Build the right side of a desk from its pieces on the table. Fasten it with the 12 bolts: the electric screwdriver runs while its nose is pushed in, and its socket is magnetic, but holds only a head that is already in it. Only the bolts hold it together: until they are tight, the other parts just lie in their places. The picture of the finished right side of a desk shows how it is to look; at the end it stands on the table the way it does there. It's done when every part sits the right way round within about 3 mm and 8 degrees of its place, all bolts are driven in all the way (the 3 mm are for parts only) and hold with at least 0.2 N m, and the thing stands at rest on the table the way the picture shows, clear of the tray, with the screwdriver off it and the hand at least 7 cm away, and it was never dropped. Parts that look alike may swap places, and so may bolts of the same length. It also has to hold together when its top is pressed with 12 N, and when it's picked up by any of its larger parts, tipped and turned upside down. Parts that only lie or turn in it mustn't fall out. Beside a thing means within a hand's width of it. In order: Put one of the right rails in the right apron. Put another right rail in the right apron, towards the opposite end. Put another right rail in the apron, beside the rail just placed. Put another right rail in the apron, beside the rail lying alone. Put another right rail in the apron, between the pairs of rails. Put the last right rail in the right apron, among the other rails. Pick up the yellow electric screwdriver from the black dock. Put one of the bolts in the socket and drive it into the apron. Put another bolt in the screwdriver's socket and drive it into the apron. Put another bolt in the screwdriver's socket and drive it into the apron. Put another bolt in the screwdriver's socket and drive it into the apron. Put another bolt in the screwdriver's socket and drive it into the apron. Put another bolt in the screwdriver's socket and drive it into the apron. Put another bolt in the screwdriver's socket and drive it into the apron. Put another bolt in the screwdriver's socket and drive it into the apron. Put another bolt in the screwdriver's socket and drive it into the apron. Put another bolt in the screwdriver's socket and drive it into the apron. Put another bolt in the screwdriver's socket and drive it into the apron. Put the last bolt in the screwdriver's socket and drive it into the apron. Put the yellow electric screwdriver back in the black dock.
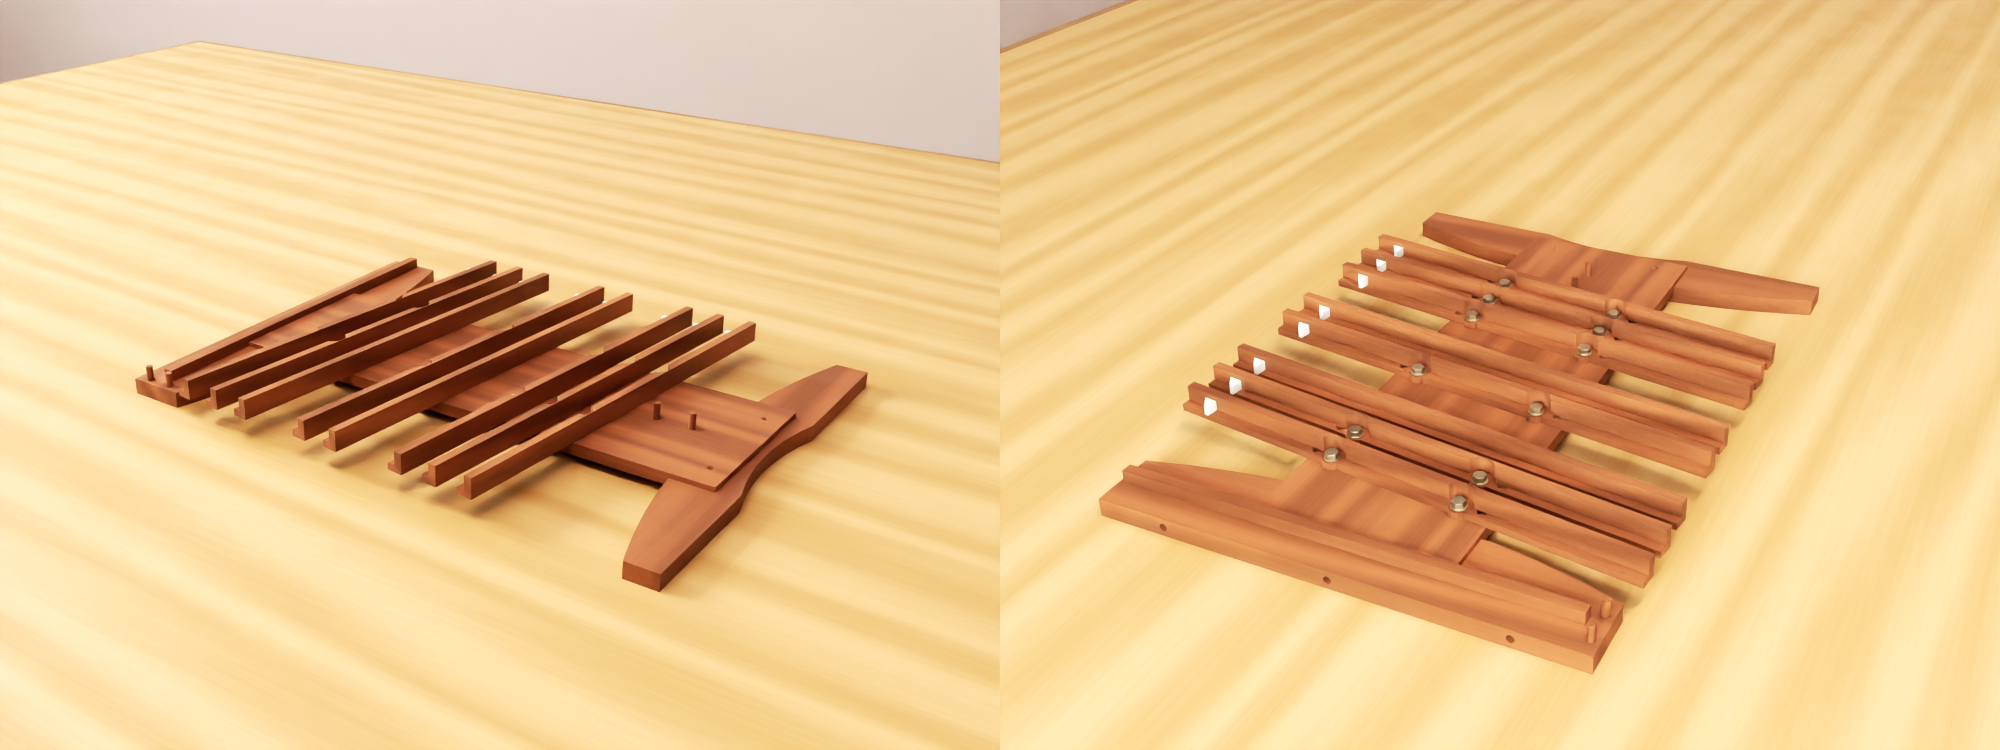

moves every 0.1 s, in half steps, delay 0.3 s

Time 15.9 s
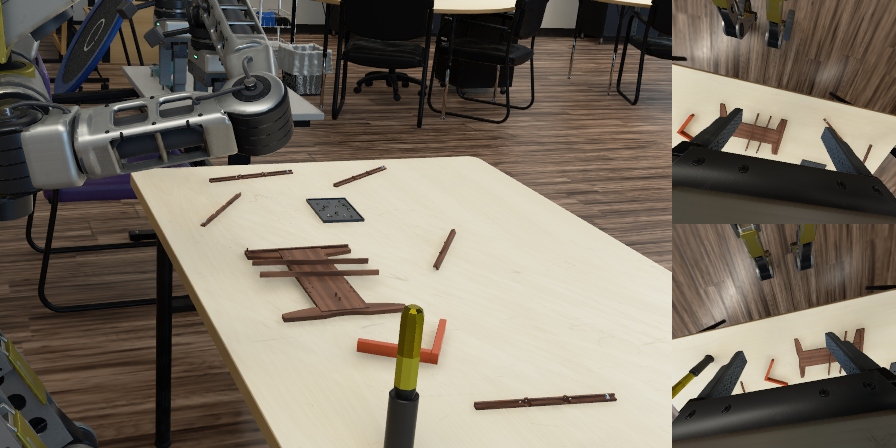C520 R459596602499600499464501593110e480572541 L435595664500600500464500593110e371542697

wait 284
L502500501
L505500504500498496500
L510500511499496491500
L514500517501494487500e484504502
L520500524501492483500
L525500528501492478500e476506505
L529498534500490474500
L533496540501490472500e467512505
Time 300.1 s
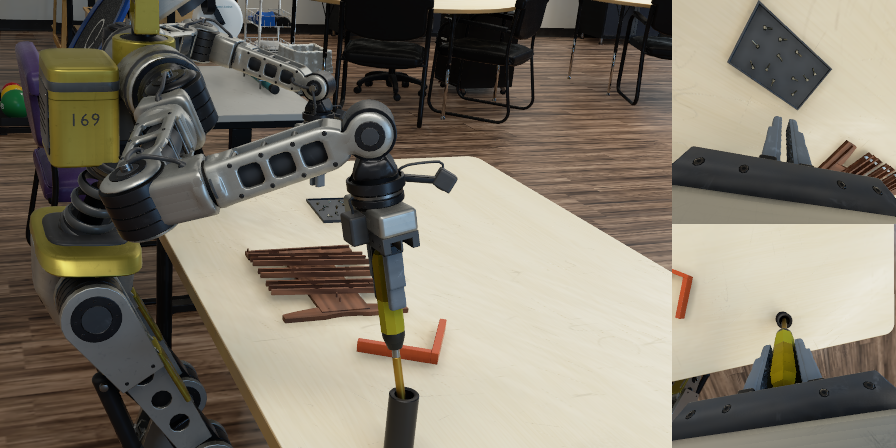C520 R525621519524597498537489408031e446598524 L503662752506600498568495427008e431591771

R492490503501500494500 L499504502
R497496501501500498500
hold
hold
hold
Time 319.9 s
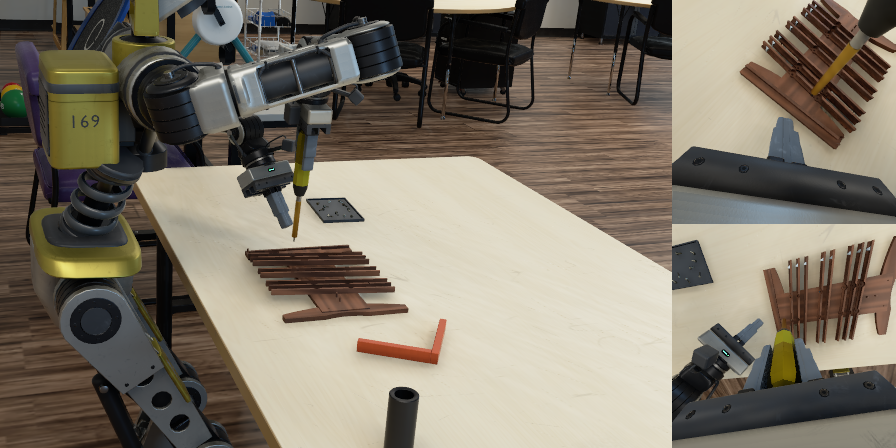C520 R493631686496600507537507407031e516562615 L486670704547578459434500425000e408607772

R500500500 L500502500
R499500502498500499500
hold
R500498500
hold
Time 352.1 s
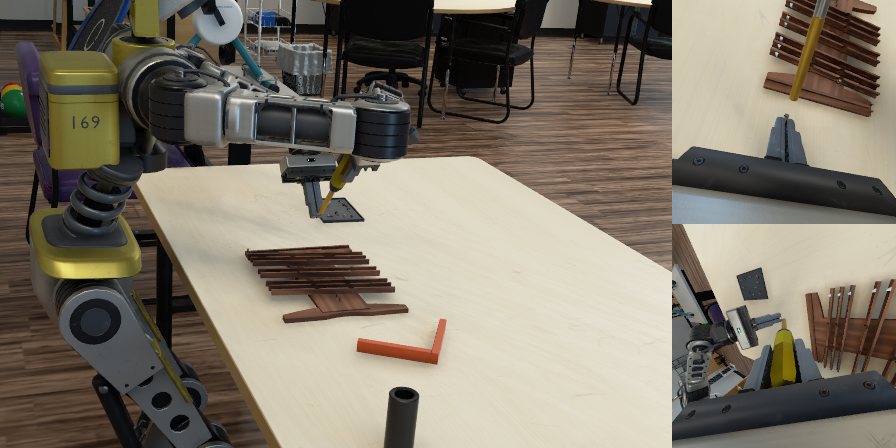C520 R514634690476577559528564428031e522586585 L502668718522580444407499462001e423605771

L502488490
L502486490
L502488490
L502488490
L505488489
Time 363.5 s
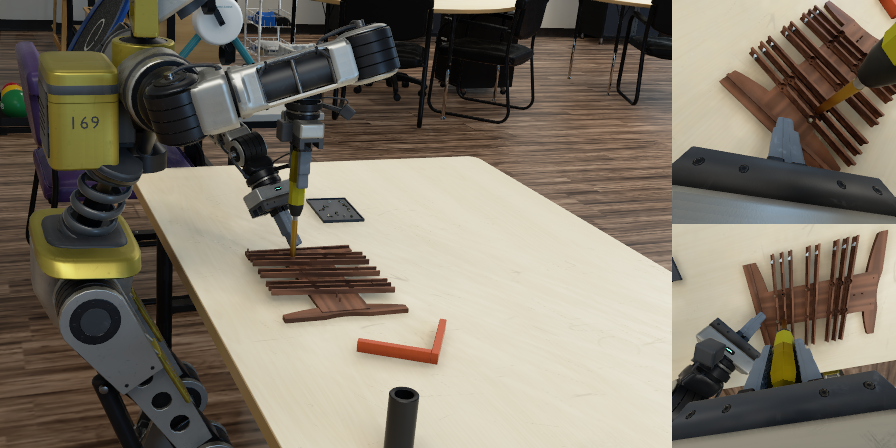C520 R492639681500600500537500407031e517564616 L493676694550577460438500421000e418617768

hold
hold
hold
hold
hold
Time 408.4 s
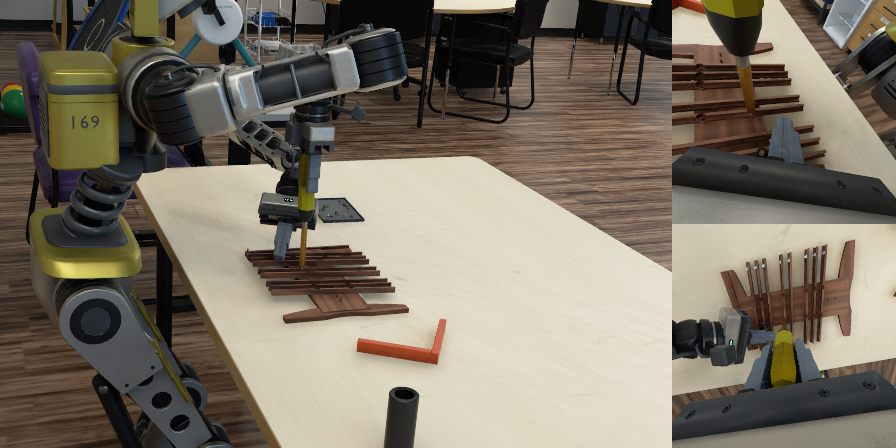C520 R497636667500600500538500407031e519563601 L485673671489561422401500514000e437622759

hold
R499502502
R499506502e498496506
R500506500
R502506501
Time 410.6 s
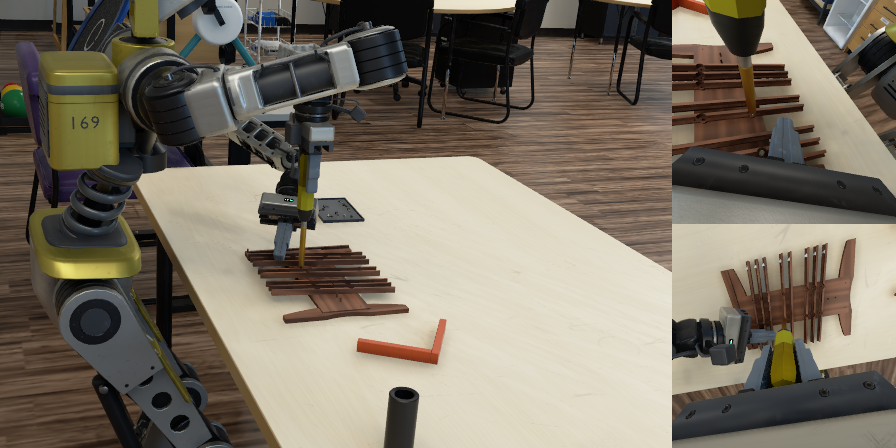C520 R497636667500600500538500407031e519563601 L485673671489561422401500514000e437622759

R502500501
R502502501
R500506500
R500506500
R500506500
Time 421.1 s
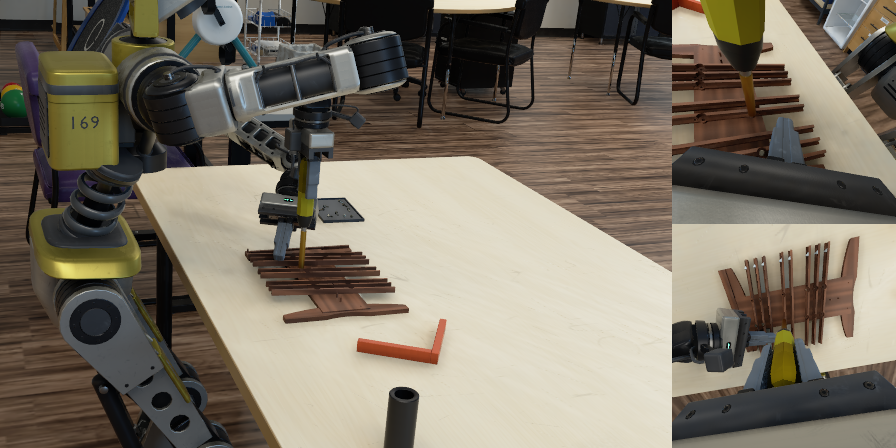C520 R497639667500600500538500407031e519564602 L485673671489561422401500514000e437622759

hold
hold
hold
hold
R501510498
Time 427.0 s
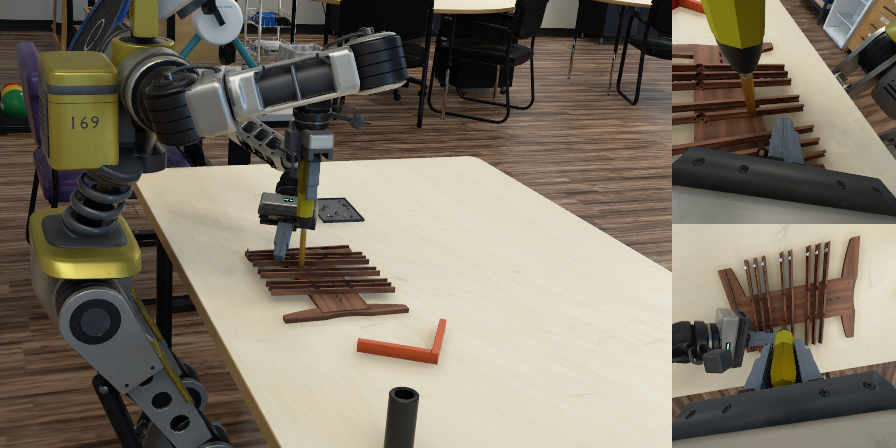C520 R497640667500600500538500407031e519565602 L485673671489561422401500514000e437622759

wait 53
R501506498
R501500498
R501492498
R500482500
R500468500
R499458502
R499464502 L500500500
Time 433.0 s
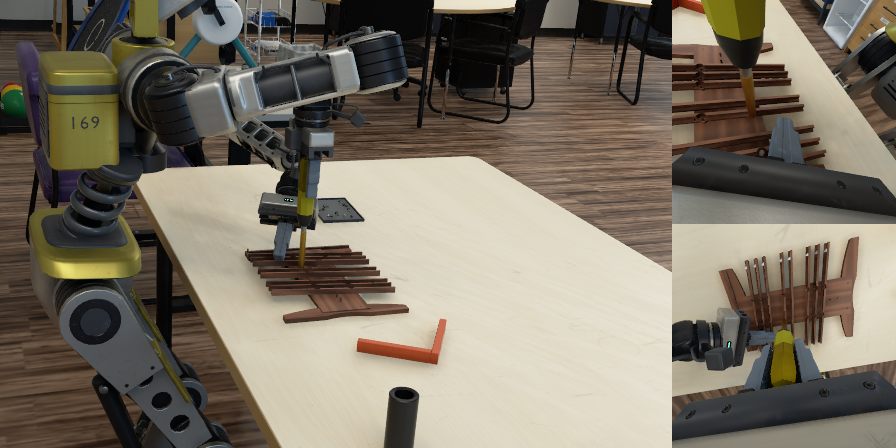C520 R497639667500600500538500407031e519564601 L485673671489561422401500514000e437622759

R500474500 L500492504503500499500
R500486500 L503480512504502495500
R500494500 L509476530508506492514
L516480555513512486509
L522488575518516479500
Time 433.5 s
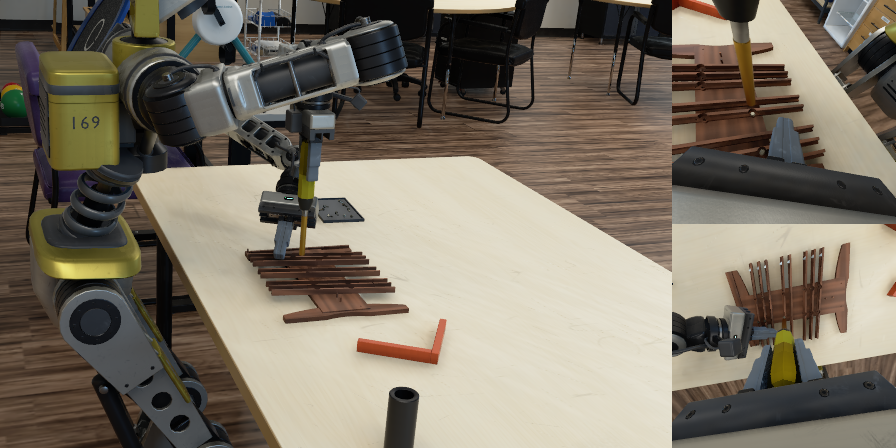C520 R497631667500600500538500407031e518561600 L485672672489562422401500514000e437622759

L528496592521520476500
L530502602524524475500
L530504607525526476500e497464516
L530504607525526476500
L531502609525528478500
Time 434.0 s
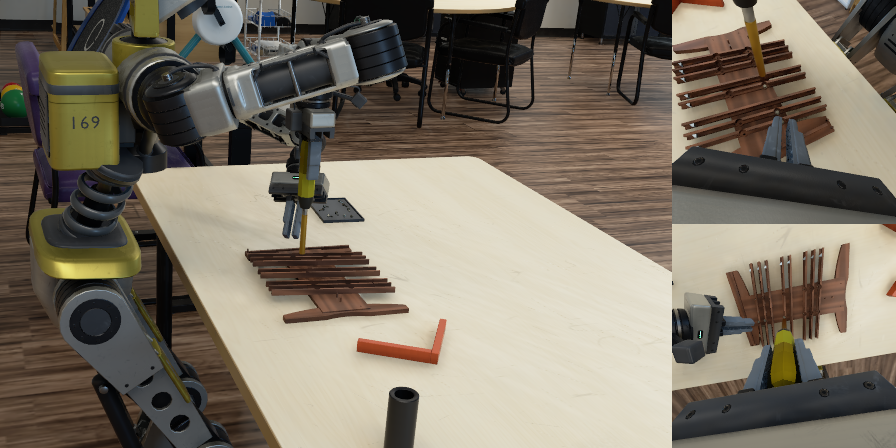C520 R497630667500600500538500407031e518560600 L490669690491575434405513529008e436614764

L531504609526528481500
L530504607526528481500
L529506604528530481500
L529504604527530483500
L529502604528532486500
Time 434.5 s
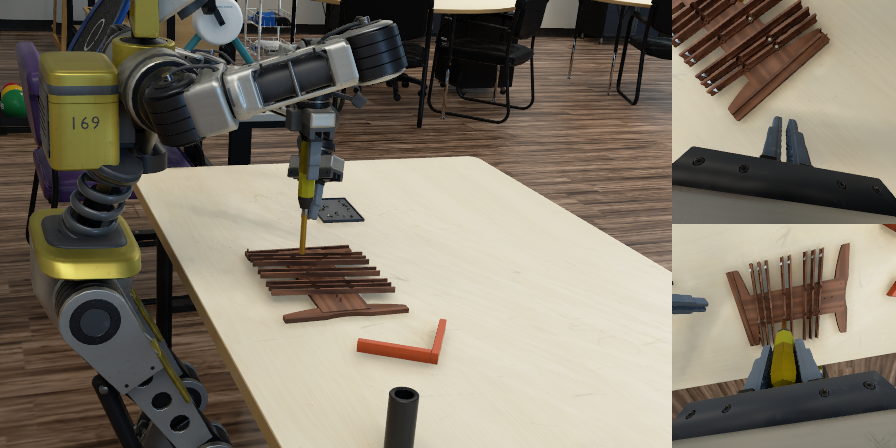C520 R497630667500600500538500407031e518560600 L498669720494589455420522556008e435607767

L528502603527532488500
L528502603527532488500
L529502604528532490500
L528504597527530492500
L523510577522524494500
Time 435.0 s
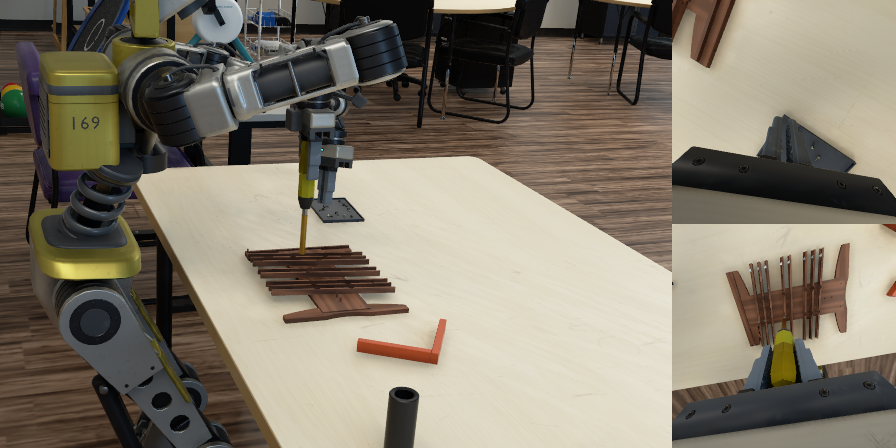C520 R497630667500600500538500407031e518560600 L506670748497598480443515581008e437603767

L517514557515516496500
L510512533510510498500
L503510512
R500498500
L500502500
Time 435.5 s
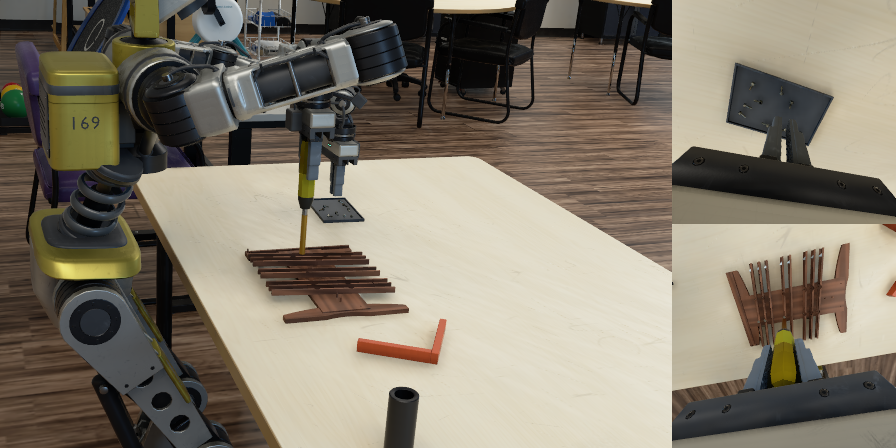C520 R497630667500600500538500407031e518560600 L512672769500600499462501593008e441601765

hold
L500500500
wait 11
L498504499
L494510498501498498500
L489516495501496498500
L486520496501496498500
L487524494502496496500
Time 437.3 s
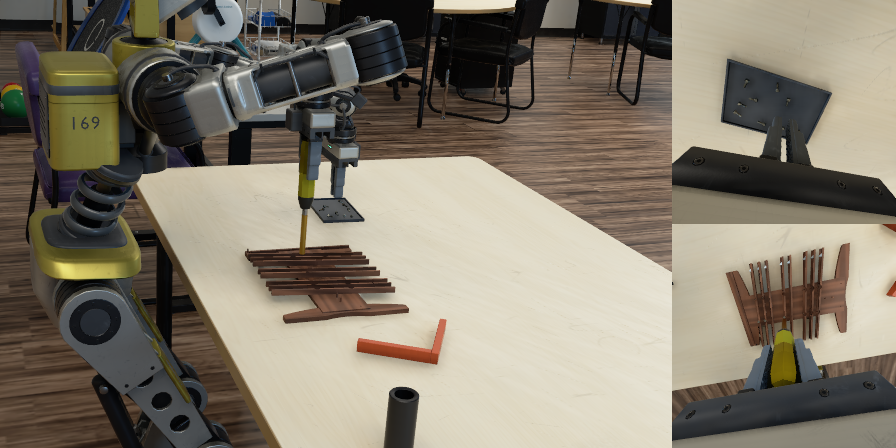C520 R497630667500600500538500407031e518560600 L512673770500600500463500593008e442602765

L491522496502496496500
L494518499
L497512501
hold
hold
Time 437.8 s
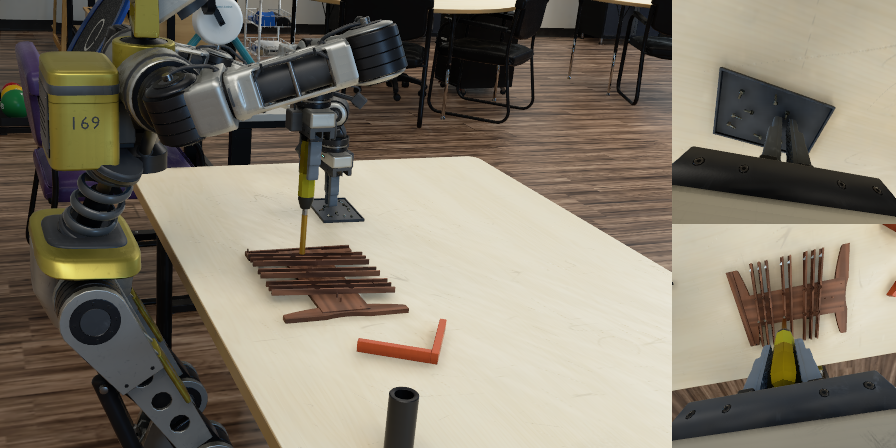C520 R497630667500600500538500407031e518560600 L509679769503600502460500592008e438604766

L499504497500500500492
hold
hold
hold
hold
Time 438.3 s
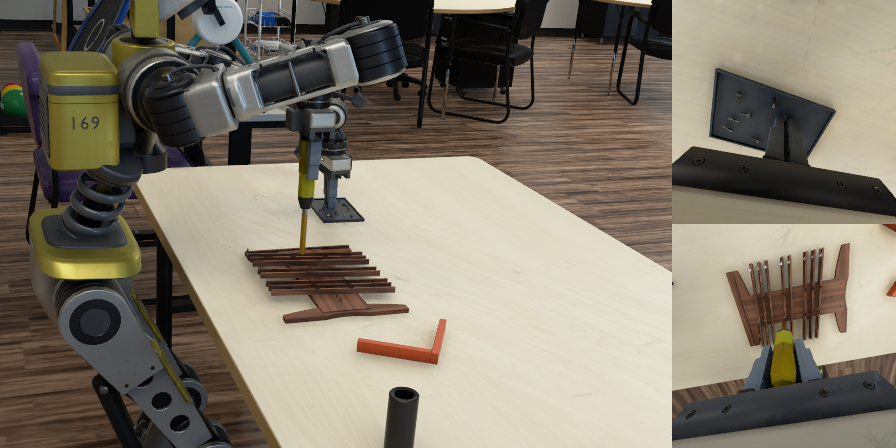C520 R497630667500600500538500407031e518560600 L509680769503600502460500591002e438604766

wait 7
R505500504502500501500 L498500499
R512500514511500505500e503504488 L497496497
R522504529524502510500 L498486490498496499500
R539508551543500516500 L498474480496490498500
R553510569556500522500 L495470467490478498500
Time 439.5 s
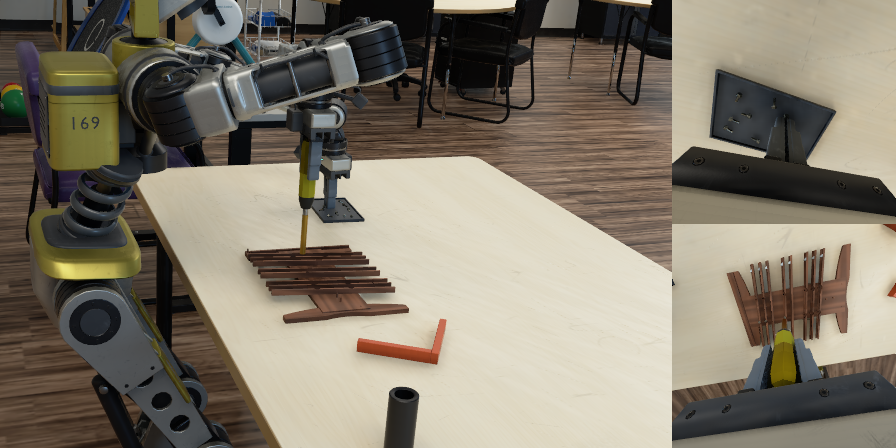C520 R498631668499600501538501407031e518561600 L509680769503600502460500591002e438604766

R559508575563500525500 L491474450481460498500
R555506569560500523500 L488480436473444497500
R541504550545502517500 L488488425466430498500e471500512
R526500531528502510500 L488492421460422502500
R512498514514500504500 L487490418457422508500
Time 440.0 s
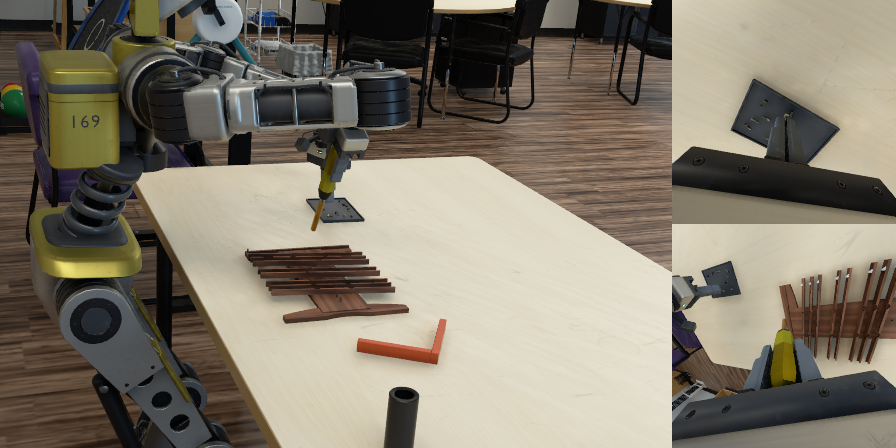C520 R509633684481588544532548419031e521575589 L507674760506600493440509579002e435602768

L485490418455424513500
L486490416455424518500
L486490420456428520500
R498498499502500501500 L486490426457438523500
L488492441463450521500
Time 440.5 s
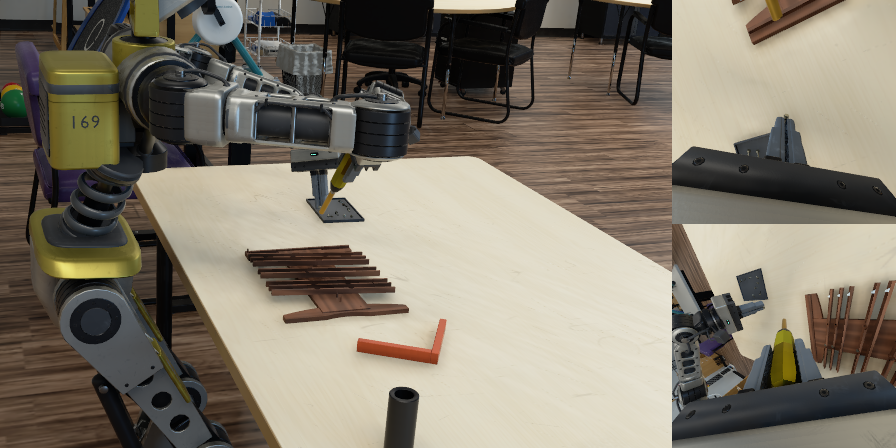C520 R514634689476577559528564428031e522585585 L504671738515592464404522515002e427604771

L494494458474466515500
L498496475485480509500
L498498488493490506500
L499498497497498501500
hold
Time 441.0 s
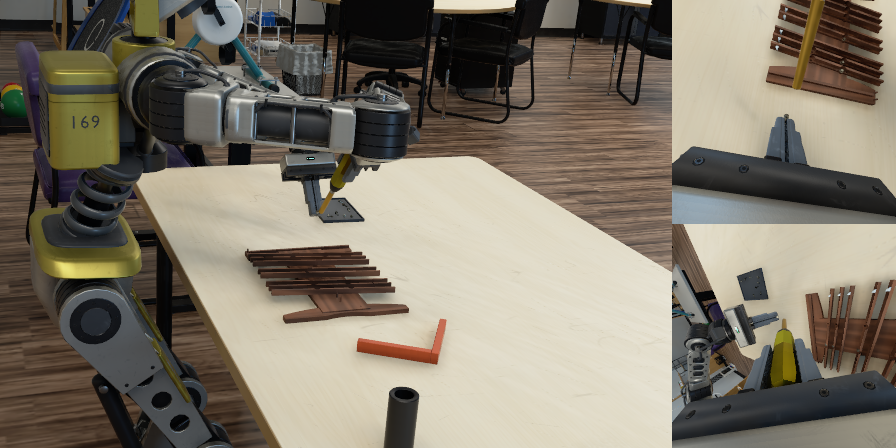C520 R514634689476577560528564429031e522585585 L501669722522581446406503467002e422607771

hold
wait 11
L501500498
L500500496
L501500492
L502500486
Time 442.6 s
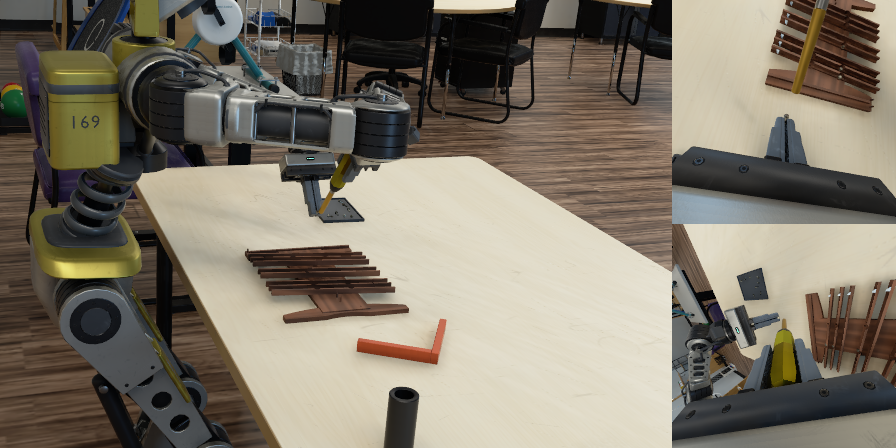C520 R514634689476577560528564429031e522585585 L501668721522580444407500463002e421607771

L504498480
L505496478
L504494480
L504492485
L503492488
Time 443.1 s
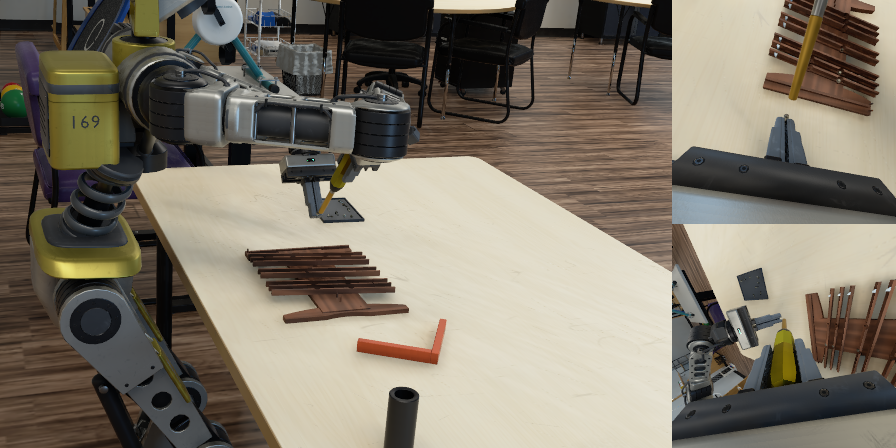C520 R514634689476577560528564429031e522585585 L501668718522580444407500463002e423608771

L502488490
L503488493
R500498500 L505488493
L504488491
L505488489
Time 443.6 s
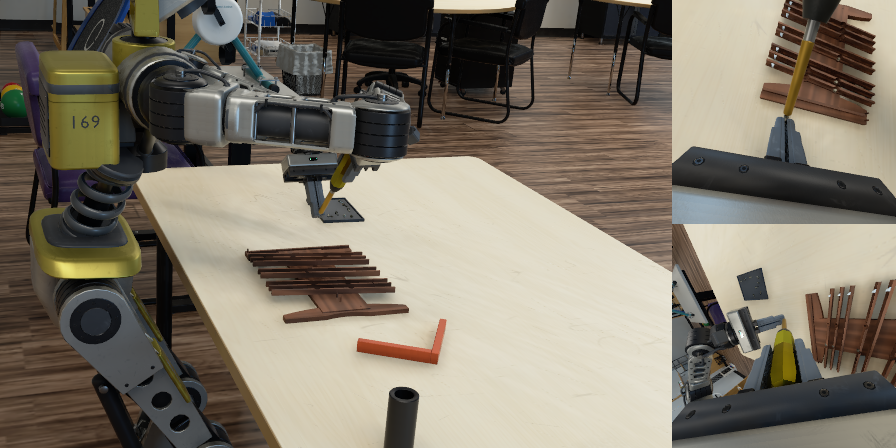C520 R514634689476577560528564429031e522585585 L503666714522580444407500463002e424607770

L505488489
hold
hold
L502494494
L501496498
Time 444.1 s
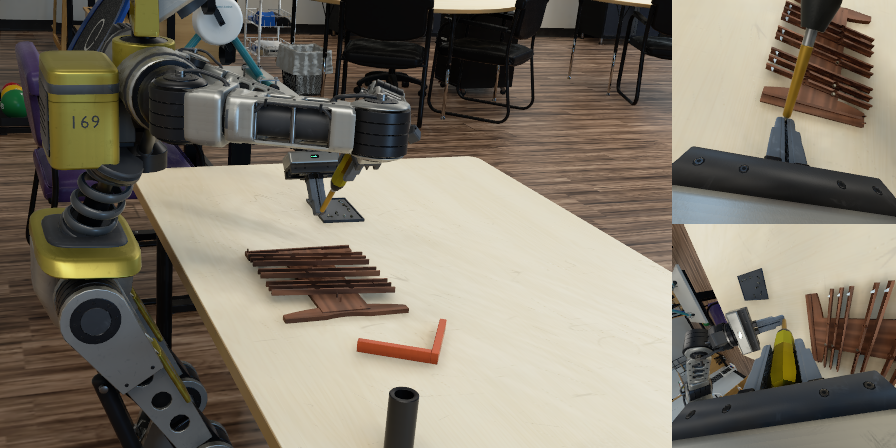C520 R514633689476577559528564429031e521585585 L503665713522581445407500463002e426607770

L500500500
L499502502
L499502502
hold
L500500500
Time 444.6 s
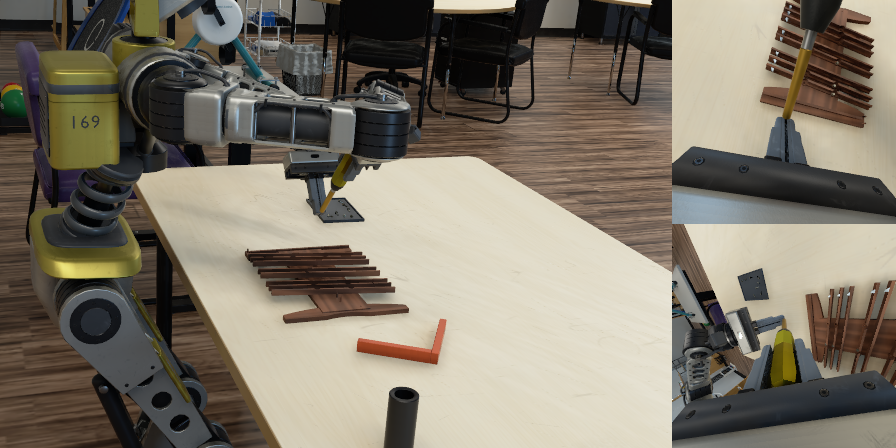C520 R514633689476577560528564429031e521585585 L503665713522580445407500463001e425607770

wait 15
L499500502
hold
L499502502
hold
hold
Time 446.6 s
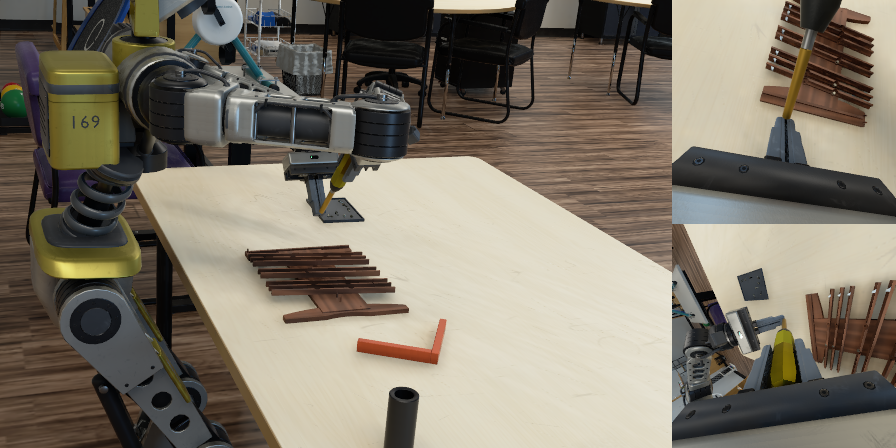C520 R514634689476577560528564429031e522585585 L503665714522580444407500463001e425607770

hold
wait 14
L500502500500500500514
L500502500500500500508e504494502
hold
hold
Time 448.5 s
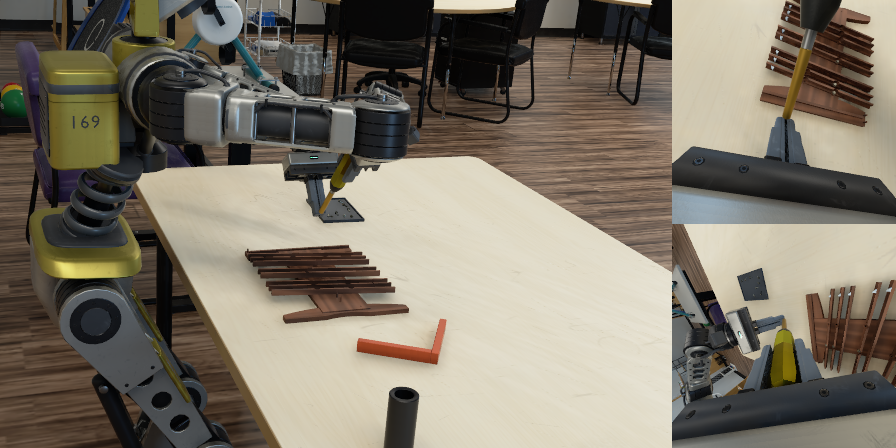C520 R514634690476576560528564429031e522585585 L503666714522580444407500463001e425607770

hold
hold
hold
R501496498 L498498504
R501494494 L496498509
R497490486496500498500 L491496511500502500500
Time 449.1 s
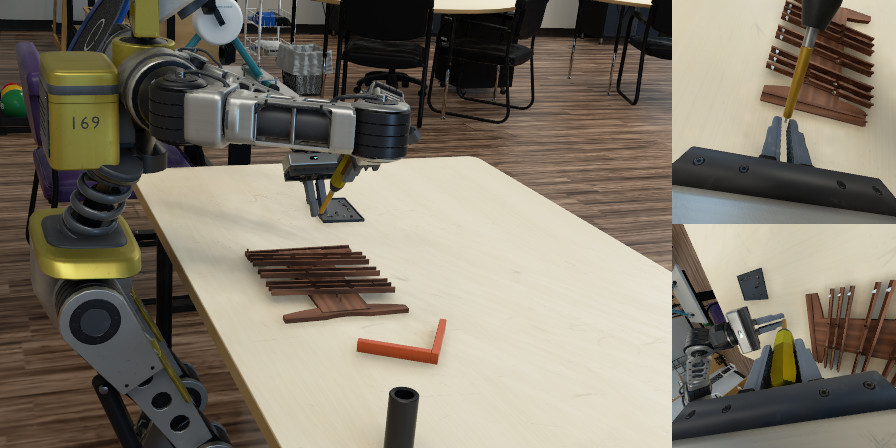C520 R514634689476577560528564429031e522586585 L503666714522580444407500463009e425607770

R493488475491500496500 L487496505500506500500
R484490456478500491500 L484498482500512500500
R476494435467500486500e493442491 L483500454500520500500
R465494415455500483500 L483502423500528500500
R462494401448500480500 L484502406499530502500
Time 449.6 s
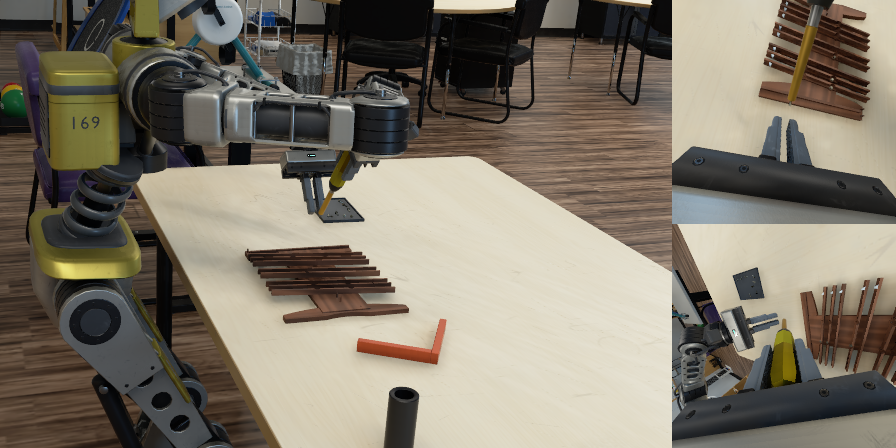C520 R513632685478580555529560425031e521583583 L501665715521580443406500466009e423606771

R462498401446500479500 L483504397497532501500
R466502411451500481500 L483504397498532499500
R475504432464500487500 L482508401496532498500
R484506456475500492500 L480508409496530500491
R493508480486500496500 L485514428496524500500
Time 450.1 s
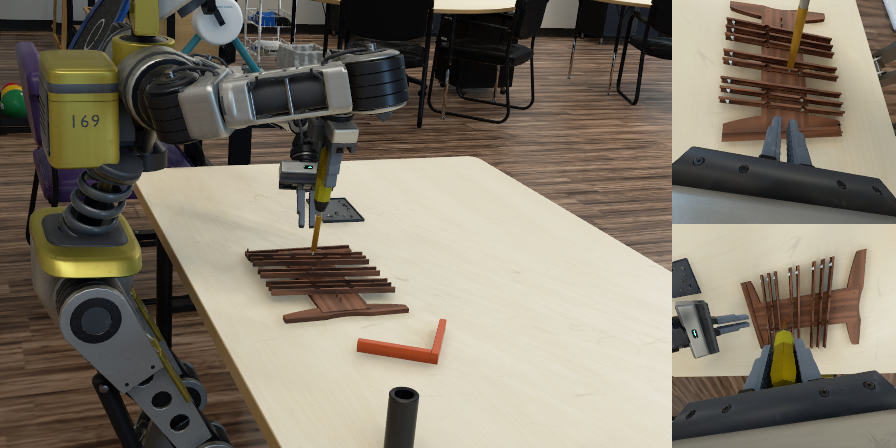C520 R504631661495599515536516408031e519567582 L497666692504579439400499492009e433609766

R498506495 L489516450496516498500
L494514473498508499500
R497500501 L498508488
L499504497
hold
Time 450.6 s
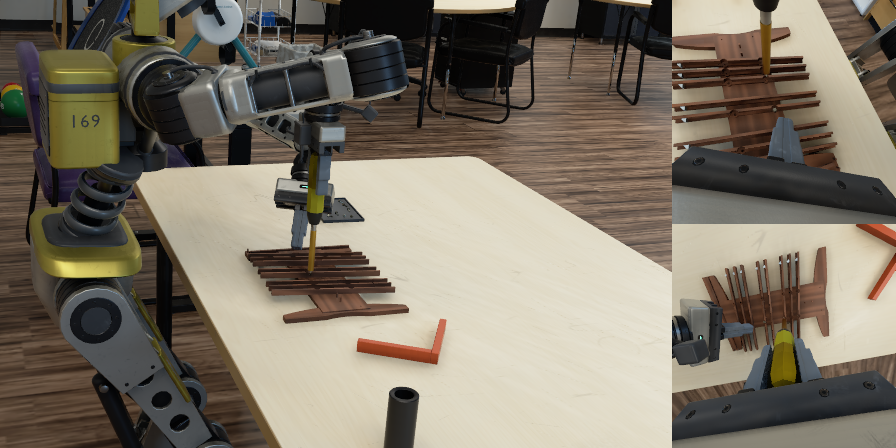C520 R502633653500600500537500407031e518563585 L493669673491577437401500514000e446615757

R500498500
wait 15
L500502500
R500502500 L500506500
R502506501 L500510500
R502510501 L500516500
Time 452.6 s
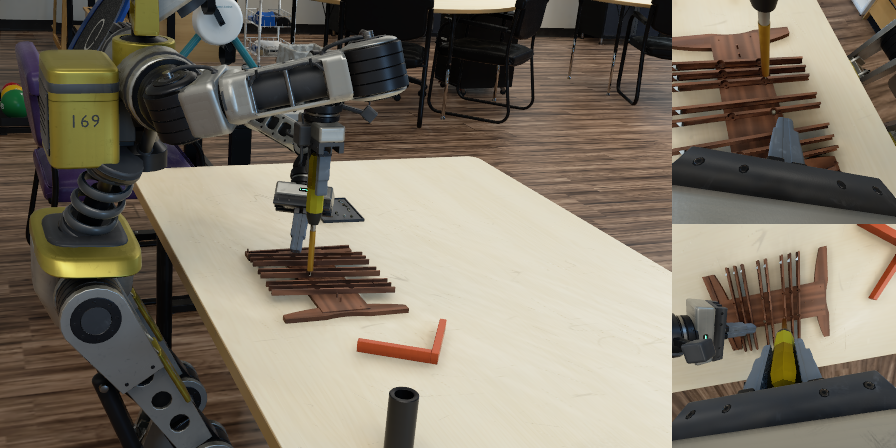C520 R501633653500600500537500407031e518563585 L493670672491577437401500514000e446616756

R502512501 L500518500
R503512499 L500514500
R503510499 L500508500
R500506500 L500506500
R500504500
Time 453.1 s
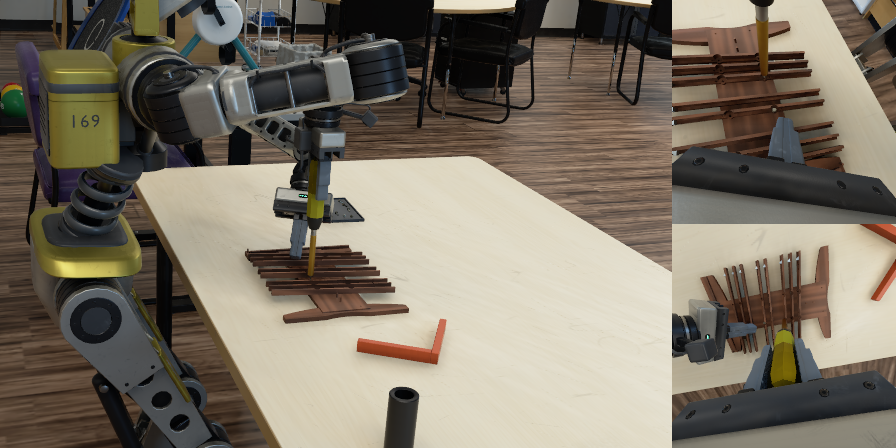C520 R502636654500600500537500407031e519564586 L493673672491577437401500514000e446618756

R500504500
hold
hold
R500498500
hold
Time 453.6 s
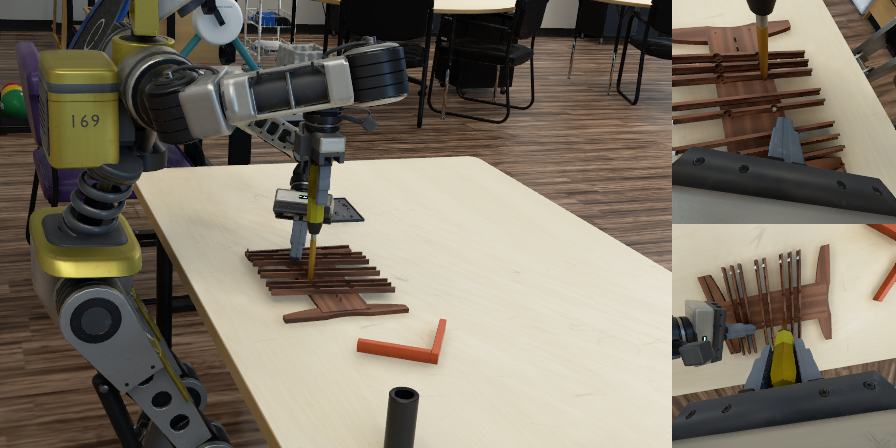C520 R502637653500600500537500407031e519566586 L493674672491577437401500514000e446618756

hold
hold
R500500500
R500502500
R500504500
R502506501
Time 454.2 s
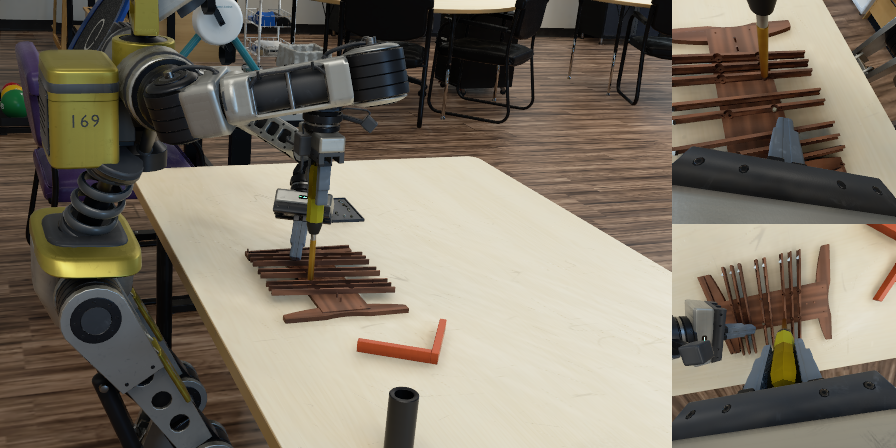C520 R502637653500600500537500407031e519566586 L493674672491577437401500514000e446618756

R502508501
R503512499
R503512499
hold
R502510501
